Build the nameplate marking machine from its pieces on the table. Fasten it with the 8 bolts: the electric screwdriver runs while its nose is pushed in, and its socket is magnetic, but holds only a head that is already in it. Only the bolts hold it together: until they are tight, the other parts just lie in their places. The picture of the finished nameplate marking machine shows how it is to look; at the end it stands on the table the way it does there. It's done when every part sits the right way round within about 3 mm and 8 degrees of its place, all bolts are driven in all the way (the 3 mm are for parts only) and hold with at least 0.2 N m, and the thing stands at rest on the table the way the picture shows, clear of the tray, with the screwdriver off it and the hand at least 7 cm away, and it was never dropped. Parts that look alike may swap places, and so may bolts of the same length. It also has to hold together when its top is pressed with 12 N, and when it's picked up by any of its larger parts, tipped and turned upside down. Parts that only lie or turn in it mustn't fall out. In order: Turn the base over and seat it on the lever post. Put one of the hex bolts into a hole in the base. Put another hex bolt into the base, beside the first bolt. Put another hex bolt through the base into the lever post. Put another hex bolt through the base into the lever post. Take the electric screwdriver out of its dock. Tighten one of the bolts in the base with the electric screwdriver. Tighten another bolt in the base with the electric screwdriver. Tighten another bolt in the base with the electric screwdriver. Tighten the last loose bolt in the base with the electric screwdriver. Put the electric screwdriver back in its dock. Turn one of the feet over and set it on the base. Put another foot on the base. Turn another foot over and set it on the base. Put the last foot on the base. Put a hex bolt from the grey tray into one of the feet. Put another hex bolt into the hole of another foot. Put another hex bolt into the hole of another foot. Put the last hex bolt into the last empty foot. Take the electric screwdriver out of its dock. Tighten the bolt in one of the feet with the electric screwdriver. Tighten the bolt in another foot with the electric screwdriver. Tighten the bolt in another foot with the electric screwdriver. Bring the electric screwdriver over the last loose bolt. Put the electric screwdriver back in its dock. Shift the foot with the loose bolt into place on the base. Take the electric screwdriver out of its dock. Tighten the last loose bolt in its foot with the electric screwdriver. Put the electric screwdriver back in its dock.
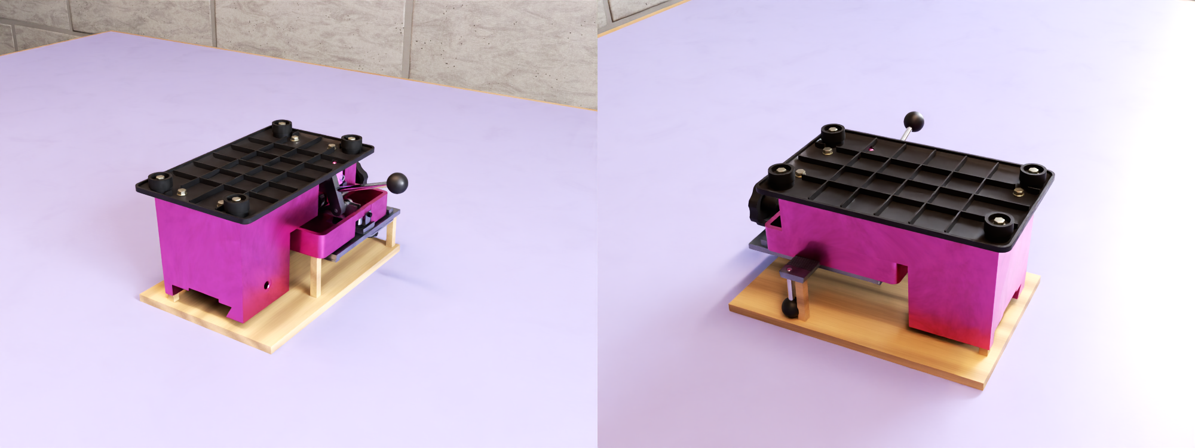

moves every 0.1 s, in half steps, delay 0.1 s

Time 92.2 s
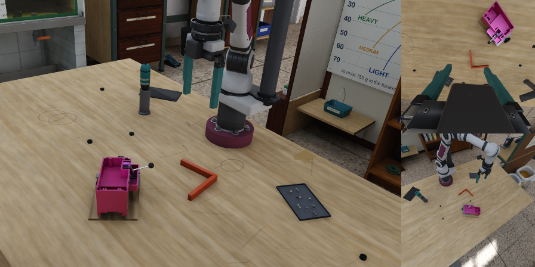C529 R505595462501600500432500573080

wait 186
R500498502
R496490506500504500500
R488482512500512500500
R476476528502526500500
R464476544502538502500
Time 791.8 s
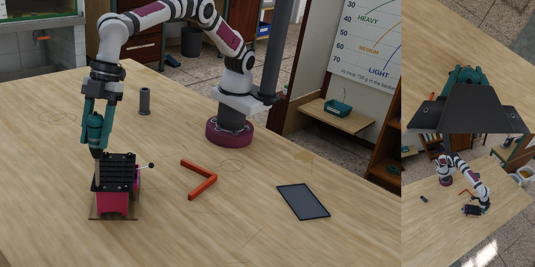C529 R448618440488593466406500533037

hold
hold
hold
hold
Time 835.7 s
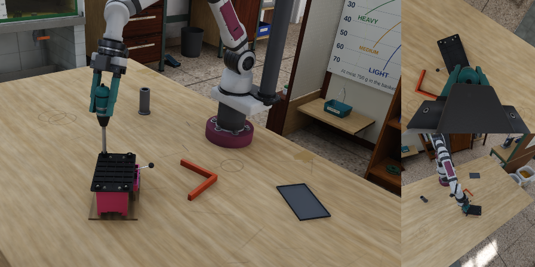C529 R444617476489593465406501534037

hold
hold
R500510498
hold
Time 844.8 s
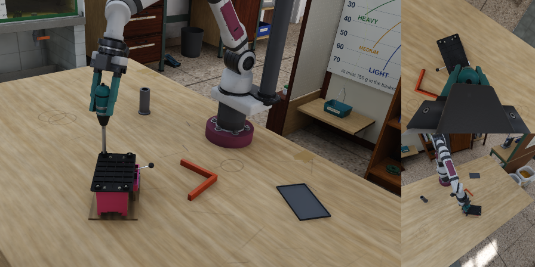C529 R444616476488594467406500534037

hold
R500506498
R500506498
R502508498
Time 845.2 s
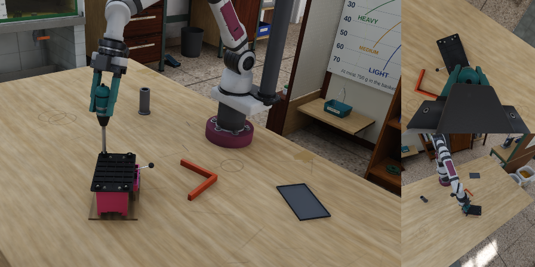C529 R444617476488594467406500534037

R502508498
R504508496
R502510498
R502510498
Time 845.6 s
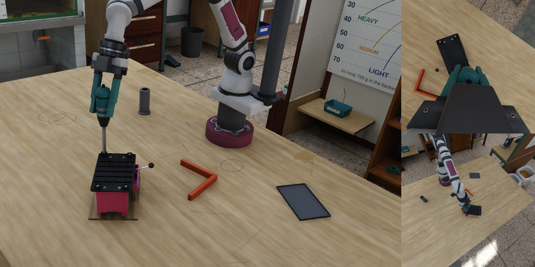C529 R445617476487594467406499534037

R502510498
R502512498
hold
hold
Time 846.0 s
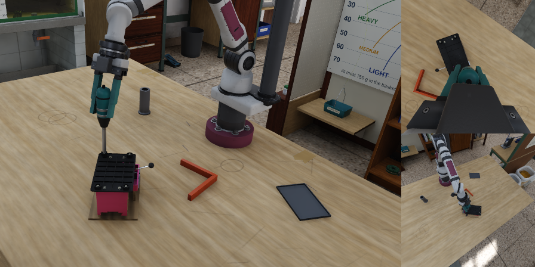C529 R445618476487594467406499534037

R500514500
hold
hold
R502514498
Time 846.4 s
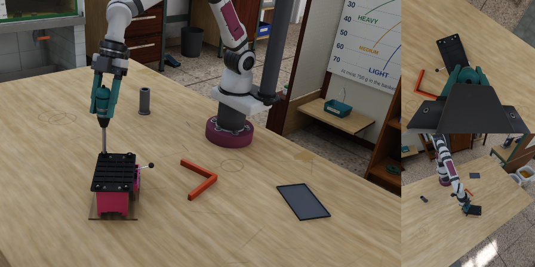C529 R445618476487593467406499534037

hold
hold
hold
hold
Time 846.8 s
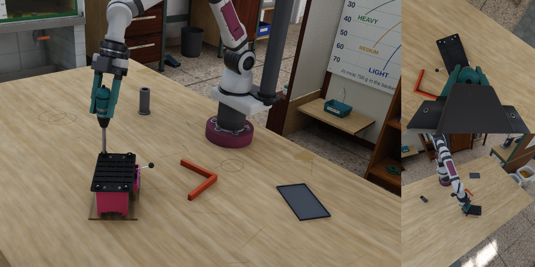C529 R445618476487593467406499534037

hold
hold
hold
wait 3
R502506500
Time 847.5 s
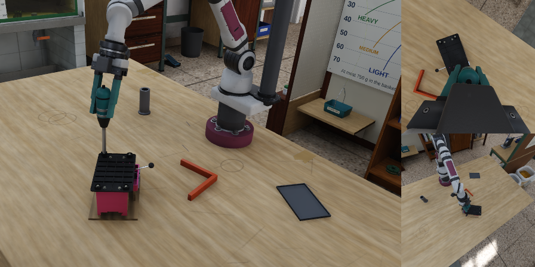C529 R445618476487593467406499534037

R500496500
R500484500
R498476500
R496474498
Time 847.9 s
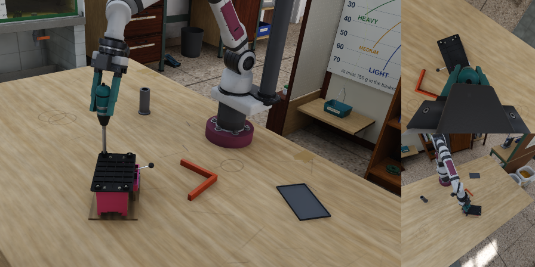C529 R445616476488594467406500534037

R494482496
R494492496
hold
hold
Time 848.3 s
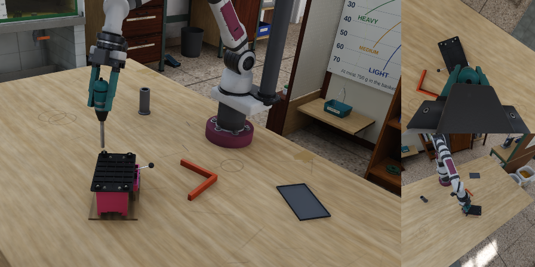C529 R444613475488594467406500534037

hold
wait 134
R500494500
R500484502
R502474512
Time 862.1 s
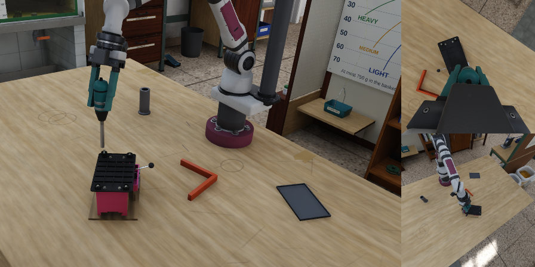C529 R444612475488593467406500534037

R506464538500498500500
R509462566502496500500
R511468590502496500500
R511476602502494498500
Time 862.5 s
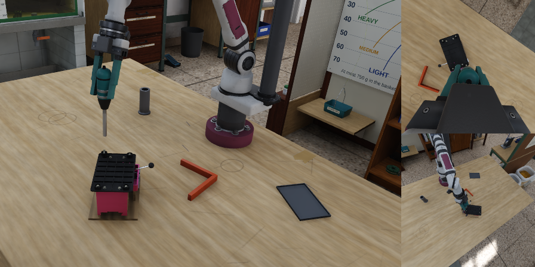C529 R445606483488593466405499533037

R513482606502494498500
R515488608502494498500
R515492610502494500500
R513494610504494500500
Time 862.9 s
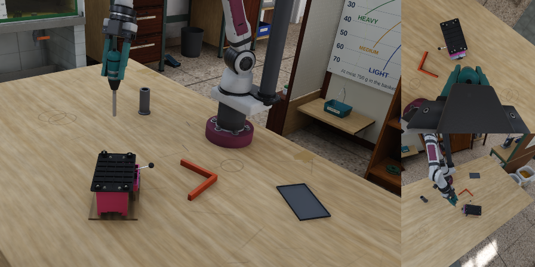C529 R448602504490593465404500529037

R513496608504496498500
R513500606504496498500
R515504608502494498500
R515506608502494498500
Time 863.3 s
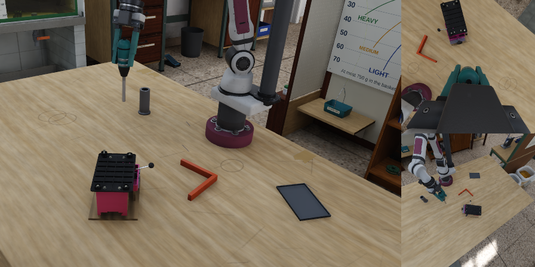C529 R451601527491593465403500525037

R515506606504494498500
R513506604504494500500
R511508606504494500500
R511510606502494498500
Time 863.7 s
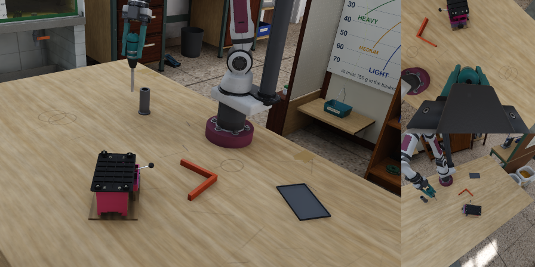C529 R454602549492593465402500521037

R511514606502494498500
R513518606
R513522604504494500500
R513528600504494500500
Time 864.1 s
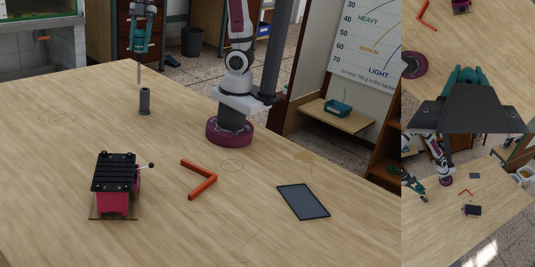C529 R456605571494593465402500518037

R513538590502496498500
R509544572502496498500
R504546542
R502544518
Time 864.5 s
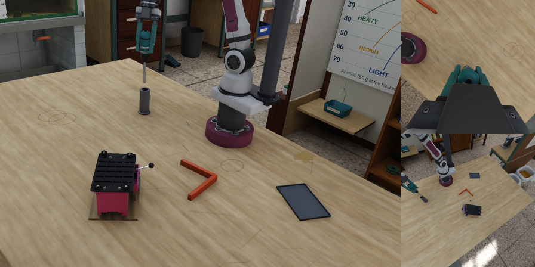C529 R459613590496594465401501514037

R500540504
R500538502
R502542500
R502544500
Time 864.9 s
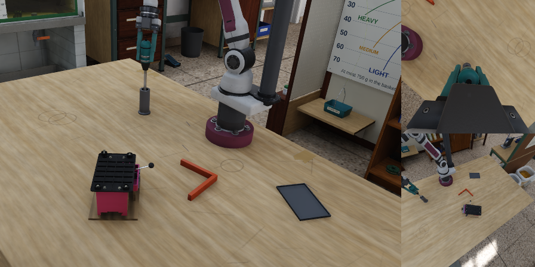C529 R459622592496594466401501513037

R500546500
R500544500
R500542500
R498536502
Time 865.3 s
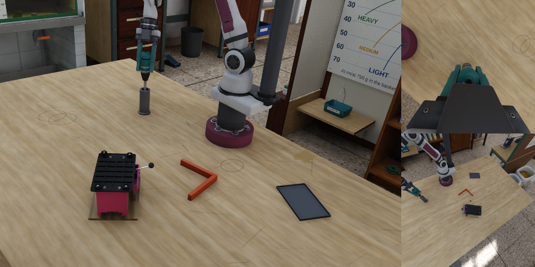C529 R459632592496594466401501513037

R498532502
R500526500
R500520500
R500514502
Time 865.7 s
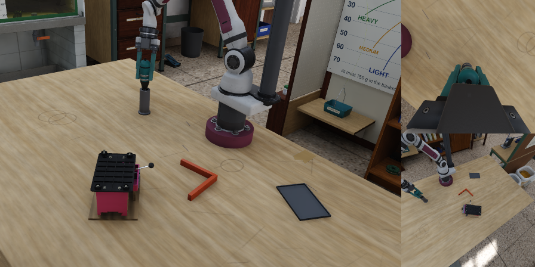C529 R459640592496594466401501513037

R500508502
R500506502
R500506502
hold
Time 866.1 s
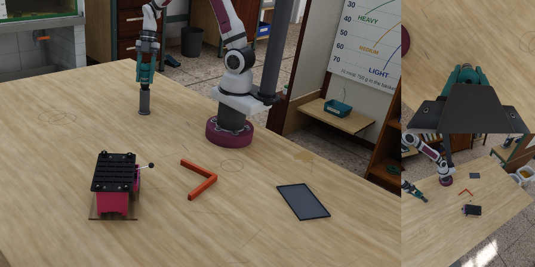C529 R459642592496594465401501514037

hold
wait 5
R500504504502500502523
hold
hold
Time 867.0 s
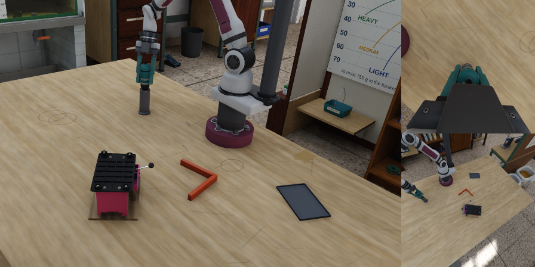C529 R459642592496594465401501514038

R500500500
hold
hold
R500494500
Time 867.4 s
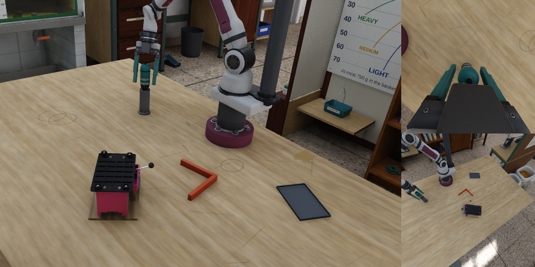C529 R459643592495594466401500514060

R500484500
R500468500
R500452500
R500436500
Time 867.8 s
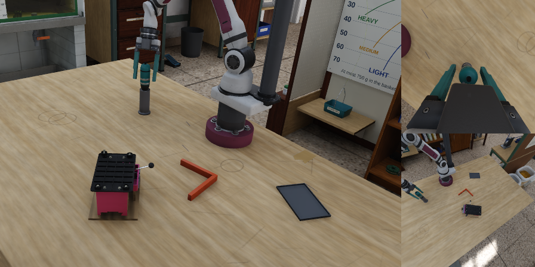C529 R459638592495594466401500514060

R500426500
R500426500
R500432500
R500444498
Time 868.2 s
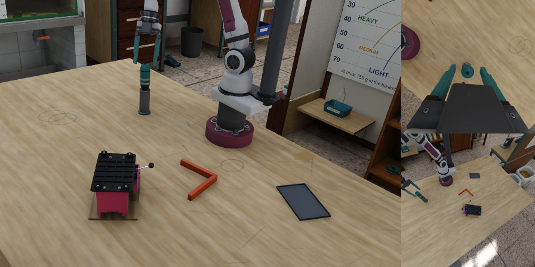C529 R459623592495594466401500514060

R500460498
R500474500
hold
hold
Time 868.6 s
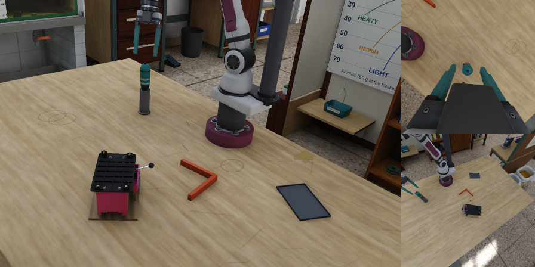C529 R459615592495594466401500514060

hold
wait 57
R500498500
R500488500
R498478496
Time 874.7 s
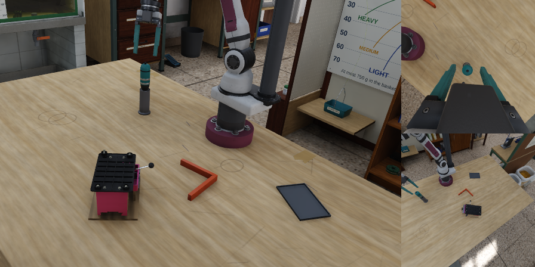C529 R459615592495594466401500514060

R494470474500510500500
R493468444500520500500
R491478416500528500500
R487492400500534500472
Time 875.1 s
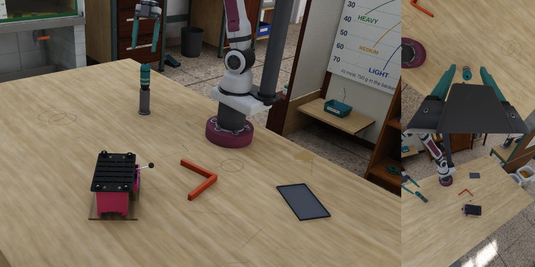C529 R458609584492594467403500523060

R485502394498536500500
R487506394498536500500
R489510398498534500500
R489512402496532502500
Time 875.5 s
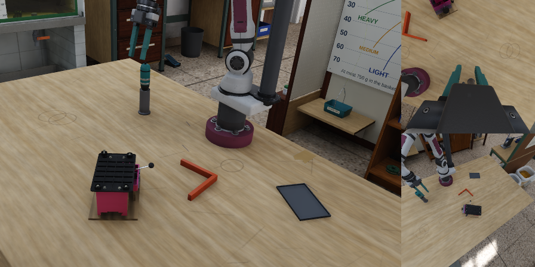C529 R455609562484594471412500547032

R491514406496532502500
R493514412498530500500
R491514416498528500500
R489514420496528502500
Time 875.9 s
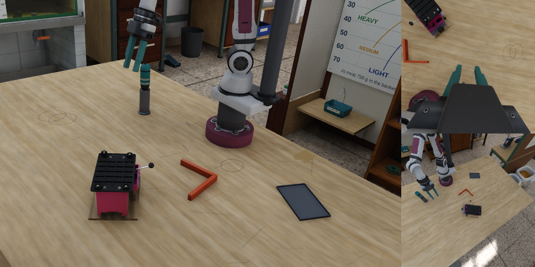C529 R453612543478594475425500566032

R489516424496526502500
R489516424498526500500
R489518424498526500500
R491518424498524502500
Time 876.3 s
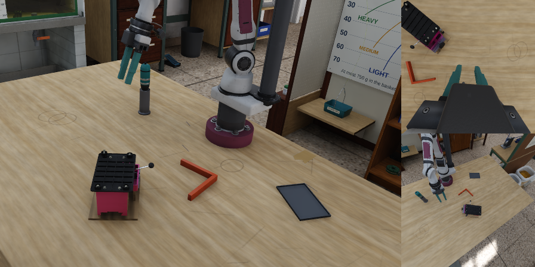C529 R450616527474594480439499579032

R493520424496524502500
R493522424496524500500
R493524422498526500500
R493528418498526500500
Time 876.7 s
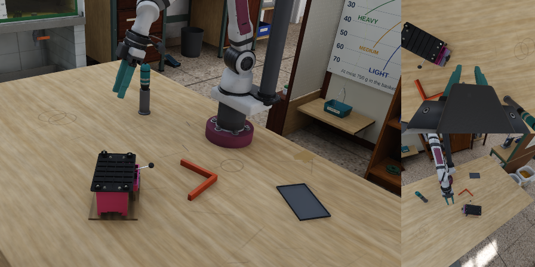C529 R448620511470594485454500589032

R493536412498528502500
R491544408498530502500
R489548410498530500500
R487552414496528500500
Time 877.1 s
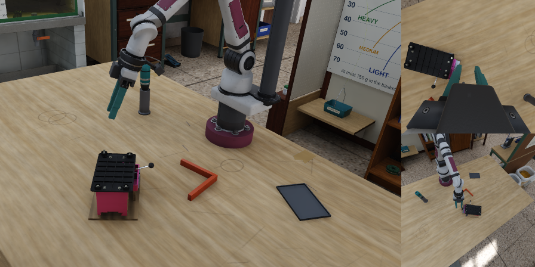C529 R446628493467594493475499597032

R489552432496522502500
R493550450498516502500
R496542468498510500500
R498534484
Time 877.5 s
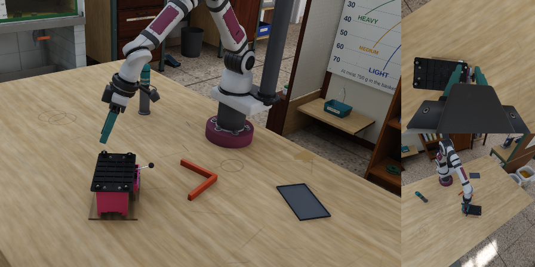C529 R444639480466594498490499599032

R500524494
R500514498
R500508500
hold
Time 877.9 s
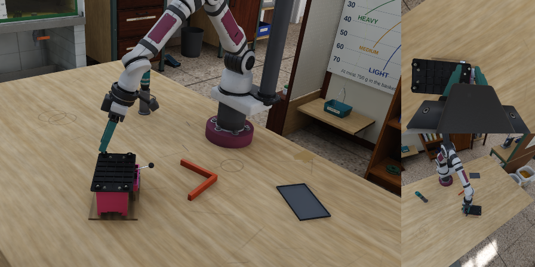C529 R444643479466594497490500600032

hold
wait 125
R500502500500500500494
R500506500
R500510502
